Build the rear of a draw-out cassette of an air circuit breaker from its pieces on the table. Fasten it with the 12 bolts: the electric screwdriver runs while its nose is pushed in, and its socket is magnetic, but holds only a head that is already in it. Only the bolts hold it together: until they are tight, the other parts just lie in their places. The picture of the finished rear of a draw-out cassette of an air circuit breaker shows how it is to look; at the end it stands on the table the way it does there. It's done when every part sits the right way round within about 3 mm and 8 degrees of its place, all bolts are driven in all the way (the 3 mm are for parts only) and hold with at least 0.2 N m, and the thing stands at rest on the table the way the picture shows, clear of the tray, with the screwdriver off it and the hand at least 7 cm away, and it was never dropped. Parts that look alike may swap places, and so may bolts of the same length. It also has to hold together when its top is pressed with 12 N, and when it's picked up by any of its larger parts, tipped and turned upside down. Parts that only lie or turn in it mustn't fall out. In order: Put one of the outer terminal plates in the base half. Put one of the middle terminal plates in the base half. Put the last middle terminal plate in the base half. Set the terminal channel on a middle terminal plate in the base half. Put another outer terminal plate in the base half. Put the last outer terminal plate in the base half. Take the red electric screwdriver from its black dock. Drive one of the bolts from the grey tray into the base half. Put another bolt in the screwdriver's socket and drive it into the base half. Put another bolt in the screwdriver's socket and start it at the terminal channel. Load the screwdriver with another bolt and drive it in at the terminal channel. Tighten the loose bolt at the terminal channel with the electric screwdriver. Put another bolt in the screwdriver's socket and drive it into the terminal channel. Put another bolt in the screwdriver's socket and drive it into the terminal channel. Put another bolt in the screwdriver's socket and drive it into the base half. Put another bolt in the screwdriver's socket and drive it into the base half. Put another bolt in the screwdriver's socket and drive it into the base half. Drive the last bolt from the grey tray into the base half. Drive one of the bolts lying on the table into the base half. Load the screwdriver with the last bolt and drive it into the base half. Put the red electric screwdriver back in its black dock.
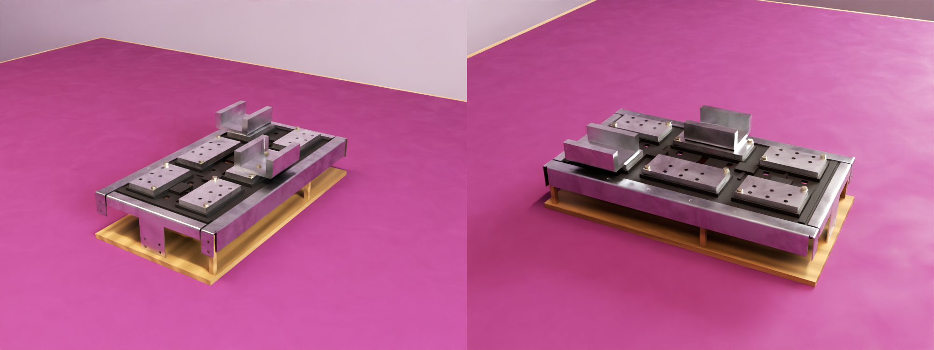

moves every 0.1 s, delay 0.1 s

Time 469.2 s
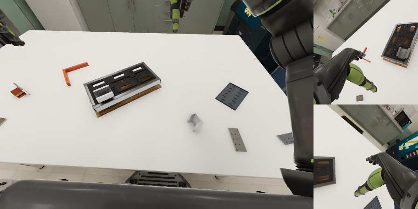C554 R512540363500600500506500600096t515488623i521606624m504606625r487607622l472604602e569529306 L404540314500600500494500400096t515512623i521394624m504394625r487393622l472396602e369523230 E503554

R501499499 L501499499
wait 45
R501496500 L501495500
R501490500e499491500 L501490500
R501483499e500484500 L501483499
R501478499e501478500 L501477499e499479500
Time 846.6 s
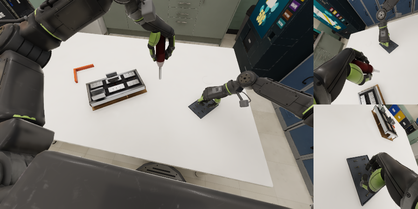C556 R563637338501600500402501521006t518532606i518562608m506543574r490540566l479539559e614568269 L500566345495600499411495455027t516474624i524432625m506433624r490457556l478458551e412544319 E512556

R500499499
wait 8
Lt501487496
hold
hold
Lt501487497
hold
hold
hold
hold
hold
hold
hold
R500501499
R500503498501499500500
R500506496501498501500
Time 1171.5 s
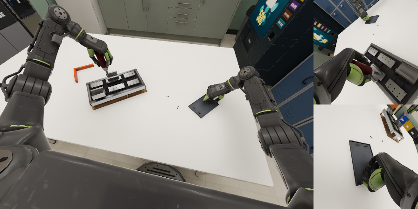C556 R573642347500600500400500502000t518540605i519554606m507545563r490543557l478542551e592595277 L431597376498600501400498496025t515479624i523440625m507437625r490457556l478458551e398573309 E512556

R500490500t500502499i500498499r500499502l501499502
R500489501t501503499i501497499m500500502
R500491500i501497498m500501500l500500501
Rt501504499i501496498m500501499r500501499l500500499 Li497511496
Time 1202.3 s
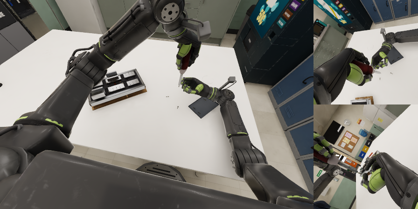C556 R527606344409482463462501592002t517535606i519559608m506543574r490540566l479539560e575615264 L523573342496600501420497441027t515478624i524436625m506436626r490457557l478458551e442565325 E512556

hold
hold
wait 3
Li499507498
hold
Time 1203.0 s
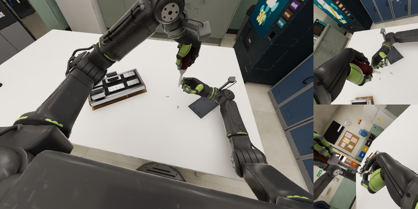C556 R527606344409482463462501592002t517535606i519559608m506543574r490540566l479539560e575615264 L523573342496600501420497441027t515478624i524436625m506436626r490457557l478458551e442565325 E512556

hold
hold
Rt500499501
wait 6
R500499499
R502500500
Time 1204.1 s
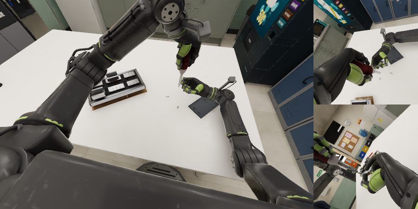C556 R527606344409482463462501592003t517534607i519559608m506543574r490540566l479539560e575615264 L523573342496600501420497441027t515478624i524436625m506436626r490457557l478458551e442565325 E512556

R506502501502500499500
R511504502505500497500t500499500i499501500 L499497499
R517506504512500492500 L496495501
R522509506521500486500i499502500 L491494503
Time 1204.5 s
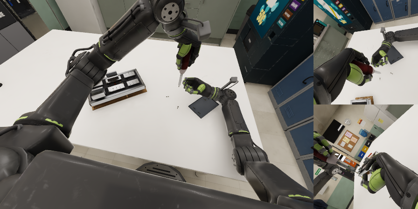C556 R530608345408487462462497592003t517533607i518560608m506543574r490540566l479539560e576614266 L523572342496600501420497441027t515478624i524436625m506436626r490457557l478458551e442565325 E512556

R526510507529499481500 L481494508
R528511506533497478500t500499500 L471496513500501500500
R527512505535494476500i500501500 L462499517i498507498
R526514505535492475500t500499500i500501500 L456502518500501500500
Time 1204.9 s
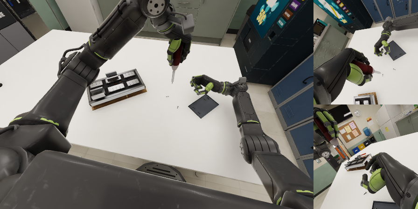C556 R542614348412530463454470584005t517533607i518561608m506543574r490540566l479539560e581606273 L513571347496600501419497441027t515478624i524436625m506436626r490457557l478458551e435565324 E512556

R526514505535488475500 L453503519500501500500
R526515504533485474500 L454503519500501500500m501507497
R524516503530483473500 L455504518500501500500
R521518502528482472500 L455506518
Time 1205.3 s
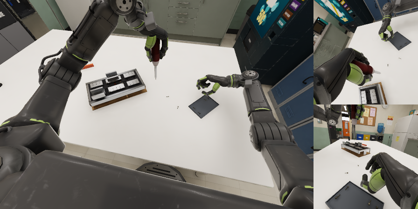C556 R555623351439575476427458554006t517532607i518562608m506543574r490540566l479539560e586595280 L494573356496600501418497442027t515478624i523436625m506436626r490457557l478458551e421568321 E512556

R518518501525480471500 L455506520500501500500i499506498
R516519500522481473500 L455505521500502500500
R512516500516484478500e506495499 L456505520
R509513500511488484500 L456505520
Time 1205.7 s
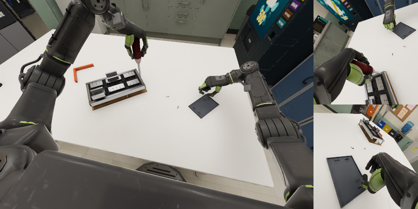C556 R563632352476597493405478521006t517532607i518562608m506543574r490540566l479539560e589591281 L477576364496600501417497444027t515478624i523436625m507436626r490457557l478458551e408570315 E512556

R506507500506493491500 L456506519501501501500
R502504499502498497500 L456507518
L455507519
R500499498500500500500 L456509519500501500500
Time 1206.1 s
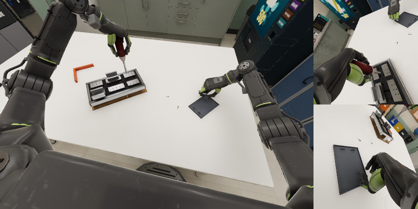C556 R567636353492600501401492508006t517532607i518562608m506543574r490540566l479539560e590590281 L455580374495600501417497445027t515478624i523436625m507436626r490457557l478458551e400570310 E512556

L460512517
L468514513
L479514509
L489511505501501501500
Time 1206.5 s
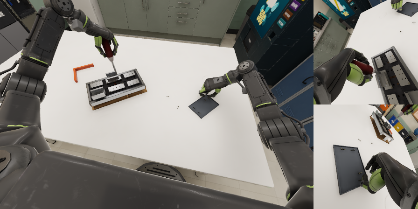C556 R567636353492600501401492508006t517532607i518562608m506543574r490540566l479539560e591590280 L439587381496600501416497446027t515478624i523436625m507436626r490457557l478458551e397570307 E512556

L496506501i500506498
L499502499500500500500m499507497
Lt501485496
hold
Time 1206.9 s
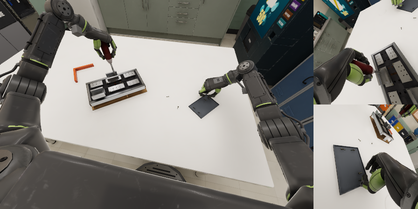C556 R567636353492600501401492508006t517532607i518562608m506543574r490540566l479539560e591590280 L437590382496600501416497446027t515478624i523436625m507436625r490457557l478458551e396571307 E512556

L502498498
hold
hold
hold
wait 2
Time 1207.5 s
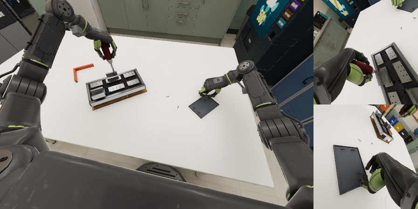C556 R567636353492600501401492508006t517532607i518562608m506543574r490540566l479539560e591590280 L437590382496600501416497446026t516478624i524436625m506436625r490457557l478458551e396571307 E512556

hold
hold
hold
hold
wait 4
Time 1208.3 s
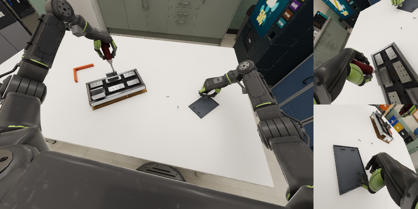C556 R567636353492600501401492508006t517532607i518562608m506543574r490540566l479539560e591590280 L437590382496600501416497446026t516478624i524436625m506436625r490457557l478458551e396571307 E512556

hold
hold
hold
hold
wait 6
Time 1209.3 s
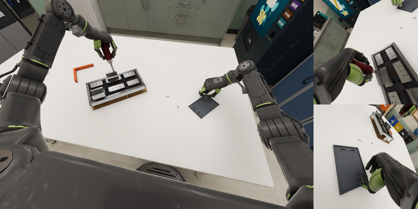C556 R567636353492600501401492508006t517532607i518562608m506543574r490540566l479539560e591590280 L437590382496600501416497446026t516478624i524436625m506436625r490457557l478458551e396571307 E512556

hold
hold
hold
hold
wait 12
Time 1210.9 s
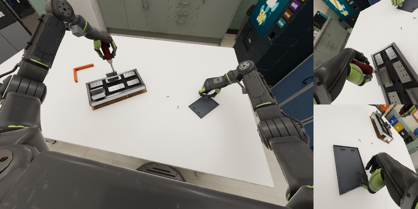C556 R567636353492600501401492508006t517532607i518562608m506543574r490540566l479539560e591590280 L437590382496600501416497446026t516478624i524436625m506436625r490457557l478458551e396571307 E512556

hold
hold
Lt501485497
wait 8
L500498499
L500500499
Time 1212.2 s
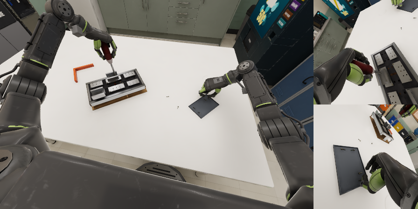C556 R567636353492600501401492508006t517532607i518562608m506543574r490540566l479539560e591590280 L437590382496600501416497446027t516478624i524436625m506436625r490457557l478458551e396571307 E512556

L501501499
L501502500
L501502500
L501502499
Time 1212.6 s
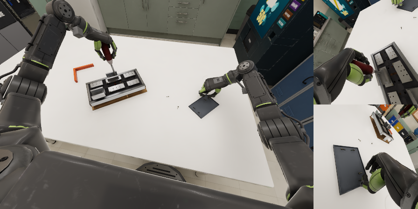C556 R567636353492600501401492508006t517532607i518562608m506543574r490540566l479539560e591590280 L437592383496600501416497446027t516478624i524436625m506436625r490457557l478458551e396572307 E512556

L501501498
L501501498
L501497499
L501497499
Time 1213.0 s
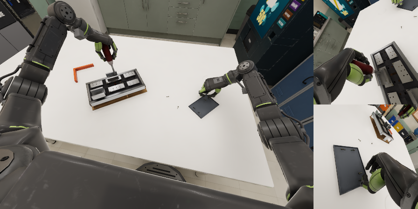C556 R567636353492600501401492508006t517532607i518562608m506543574r490540566l479539560e591590280 L437593383496600501416497446026t516478624i524436625m506436625r490457556l478458551e396573306 E512556

hold
hold
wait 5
L502498498
L502499497
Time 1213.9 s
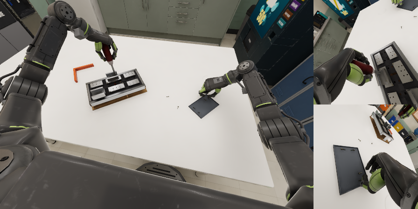C556 R567636353492600501401492508006t517532607i518562608m506543574r490540566l479539560e591590280 L437593383496600501416497446026t516478624i524436625m506436625r490457556l478458551e396572306 E512556

L502499498
L502499500
L501499500
L500499500
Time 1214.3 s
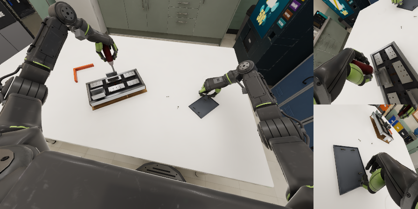C556 R567636353492600501401492508006t517532607i518562608m506543574r490540566l479539560e591590280 L438593383495600501416497446027t516478624i524436625m506436625r490457556l478458551e396573306 E512556

L499499499
L499499498
L500499497
L501499497
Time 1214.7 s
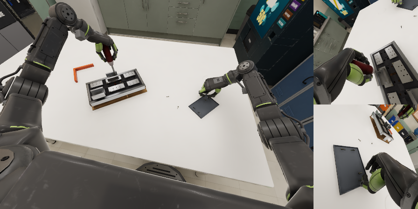C556 R567636353492600501401492508006t517532607i518562608m506543574r490540566l479539560e591590280 L437594383496600501416497447027t516478624i524436625m506436625r490457556l478458551e396573306 E512556

L502499497
L503498498
L502498499
L502499500
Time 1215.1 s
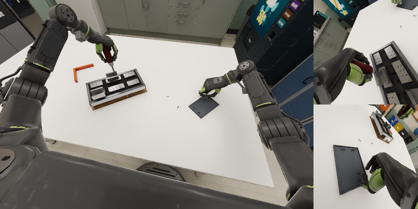C556 R567636353492600501401492508006t517532607i518562608m506543574r490540566l479539560e591590280 L437595382496600501416497446026t516478624i524436625m506436625r490457556l478458551e396573306 E512556

L501499500
L500499499
Li499506499
hold
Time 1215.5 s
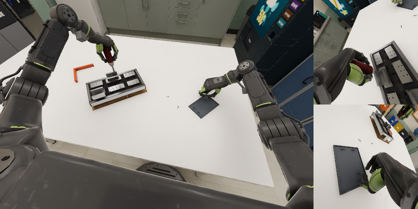C556 R567636353492600501401492508006t517532607i518562608m506543574r490540566l479539560e591590281 L437595383495600501416497447027t516478624i524436625m506436625r490457556l478458551e396573306 E512556

hold
hold
Le510511503
Lt501482495i499508498m500508497
L501501499t502475492i498511496m499512495
